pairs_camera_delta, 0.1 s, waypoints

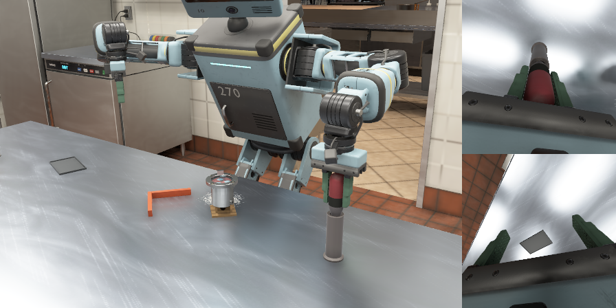R -376 -201 1663, 3 94 34, 21 33 -92, 108. L 239 102 1099, 3 94 34, -80 -18 57, 36. Base. Camera 630, -3 -94 -34

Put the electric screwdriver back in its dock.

R: position x=+0 y=+1 z=+0 rotation rx=-0.2 ry=+0.1 rz=-0.4 | L: position x=+0 y=+0 z=+1 rotation rx=+0.4 ry=+0.0 rz=-0.2 grip=+18 | base forward=+0 left=+0 turn_left=+0.0
